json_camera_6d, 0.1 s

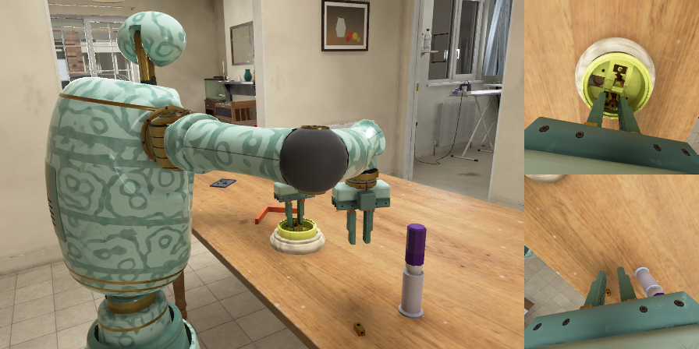R 210 136 824, 4 97 26, 99 -6 8, 21. L 96 138 1122, 4 96 26, -94 12 -32, 23. Base. Camera 486, -4 -96 -26
{"right": {"position": [0.210, 0.136, 0.824], "rotation": [-0.093, -0.252, 0.963, 0.995, -0.063, 0.080], "gripper": 0.021}, "left": {"position": [0.096, 0.138, 1.122], "rotation": [0.342, 0.232, -0.911, -0.939, 0.124, -0.321], "gripper": 0.023}, "base": [0.000, 0.000, 0.000]}

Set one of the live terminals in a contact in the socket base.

{"right": {"position": [0.210, 0.136, 0.824], "rotation": [-0.094, -0.253, 0.963, 0.995, -0.063, 0.080], "gripper": 0.021}, "left": {"position": [0.096, 0.140, 1.123], "rotation": [0.342, 0.232, -0.911, -0.939, 0.125, -0.321], "gripper": 0.017}, "base": [0.000, 0.000, 0.000]}
